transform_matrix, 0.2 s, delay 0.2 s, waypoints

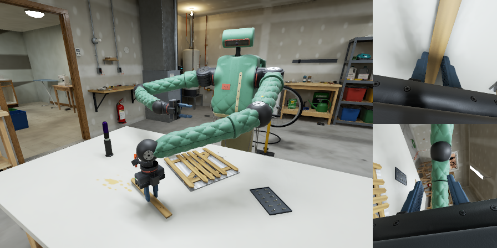R 594 -113 301, 1 100 0, 0 0 100, 46. L 973 -89 26, 0 0 -100, -94 34 0, 26. Base. Camera 1445 338 539, -83 -46 -31, -48 88 0
right matrix: -1.000 0.002 0.010 0.594 0.010 0.000 1.000 -0.113 0.002 1.000 0.000 0.301; gripper: 0.046
left matrix: -0.344 -0.939 -0.002 0.973 -0.939 0.344 0.003 -0.089 -0.002 0.002 -1.000 0.026; gripper: 0.026
base: 0.000 0.000 0.000

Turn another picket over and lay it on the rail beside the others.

right matrix: -1.000 0.001 0.014 0.593 0.014 0.008 1.000 -0.096 0.001 1.000 -0.008 0.300
left matrix: -0.357 -0.934 -0.005 0.969 -0.934 0.357 0.001 -0.079 0.001 0.005 -1.000 0.056; gripper: 0.000
